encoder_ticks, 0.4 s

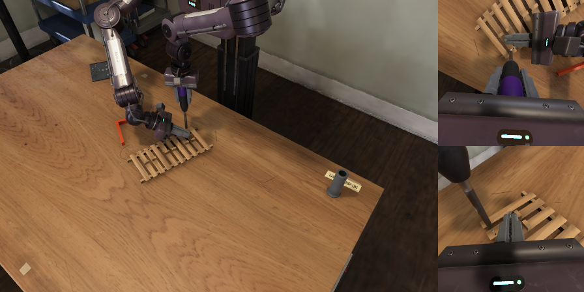R joints 66 10 -114 62 -35 48 -158, 368 94 44, -55 67 -51, 77 63 0, 2. L joints 107 24 -117 125 -65 2 38, 340 71 187, 0 0 -100, 51 -86 0, 31. Torso joints 777. Base. Camera 994 727 964, -53 -40 -75, -61 79 1
2801,2166,748,2755,1651,2599,254,2,3269,2318,713,3467,1312,2067,2481,31,777,0,0,2048

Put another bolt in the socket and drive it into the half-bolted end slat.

2796,2315,830,2892,1676,2433,343,0,3270,2318,714,3468,1312,2067,2482,0,777,0,0,2048
